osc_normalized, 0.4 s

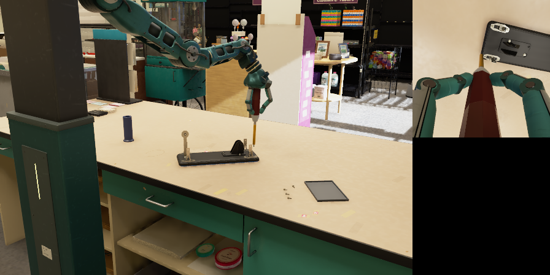R 660 -167 183, 1 4 -100, -48 88 3, 24, tips 0 -22 151, 18 11 151, -16 9 151. Base. Camera -717 -969 543, 76 58 -28, 60 -80 -1

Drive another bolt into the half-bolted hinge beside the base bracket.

[0.000, 0.000, 0.000, 0.000, 0.000, 0.000, 0.88, 0.000, 0.000, 0.000, 0.000, 0.000, 0.006, 0.000, 0.000, 0.006, 0.000, 0.000, 0.000]
